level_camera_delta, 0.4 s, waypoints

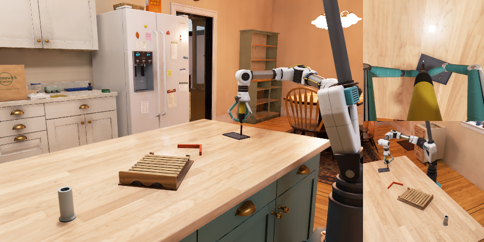R 356 365 1645, -2 100 1, -40 -1 92, 20, tips 0 -17 166, 15 7 166, -13 7 166. Base. Camera 446, 0 20 98, 100 1 0

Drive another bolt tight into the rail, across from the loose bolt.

R509492505487524514485t500523484i473482477m519489485 B500500500
